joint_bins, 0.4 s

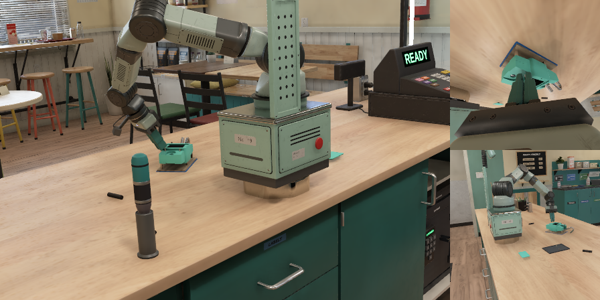R joints -55 67 -43 98 20 48 112, 425 71 86, -12 -51 -85, 98 -21 -1, 6. Camera -1038 1251 552, 68 -69 -26, -72 -69 -5

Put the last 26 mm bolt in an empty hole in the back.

129 129 128 128 128 127 128 1
